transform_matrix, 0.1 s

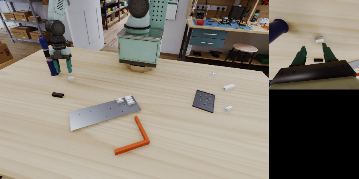R 304 -379 828, 18 5 -98, -28 96 0, 54. Camera 897 161 1247, -77 -16 -61, -23 97 3
matrix: -0.944 -0.277 0.181 0.304 -0.271 0.961 0.054 -0.379 -0.189 0.002 -0.982 0.828; gripper: 0.054

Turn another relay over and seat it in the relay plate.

matrix: -0.900 -0.269 0.342 0.292 -0.250 0.963 0.098 -0.371 -0.356 0.003 -0.934 0.827
